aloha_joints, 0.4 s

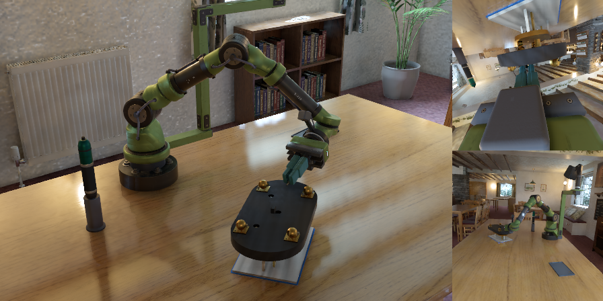R joints -41 52 8 82 -105 122 -80, 422 167 124, 33 -89 -31, 94 35 0, 6. Camera 1268 -612 718, -74 52 -42, 58 81 -2
[-0.713, 0.907, 0.131, 1.437, -1.837, 2.126, -1.404, 0.06]

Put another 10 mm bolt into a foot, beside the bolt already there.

[-0.499, 0.798, 0.261, 1.391, -1.720, 2.012, -1.455, 0.00]
